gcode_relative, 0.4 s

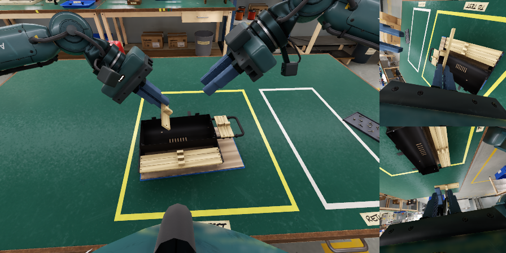R 439 -62 280, -1 70 -71, -100 -5 -4, 24. L 463 41 219, 1 -68 -74, -9 73 -67, 4. Base. Camera 110 -5 488, 70 -4 -71, -6 -100 0

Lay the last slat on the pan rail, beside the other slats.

T1 G91 G1 X0.4 Y16.4 Z-13.0 A0.1 B1.6 C-2.1 S23.8
T2 G91 G1 X8.2 Y-29.2 Z5.7 A-1.5 B-2.5 C-3.3 S0.1
